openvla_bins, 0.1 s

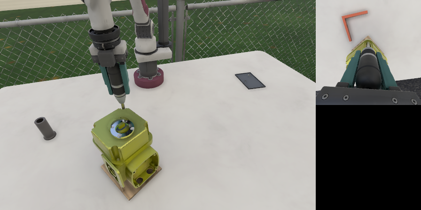R -112 -44 512, 5 74 67, 100 -3 -5, 36. Camera 561, -4 -76 -65

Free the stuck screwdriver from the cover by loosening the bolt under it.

128 128 128 128 128 128 82
